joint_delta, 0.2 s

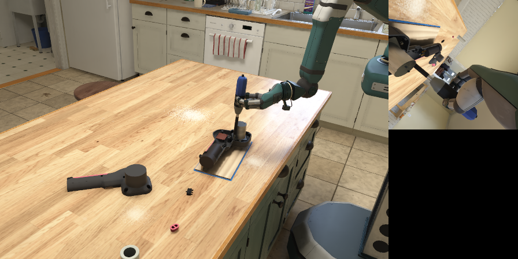R joints -47 53 121 -78 -90, 491 416 204, 98 17 -9, -18 98 -6, 26, tips 16 26 124, 23 67 126, 7 67 125. Torso joints 698. Base. Camera 85 1429 653, 44 -76 -47, -85 -52 4

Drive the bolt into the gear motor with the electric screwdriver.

R500497505501499485t498529489i498481493m499489496 B500500500
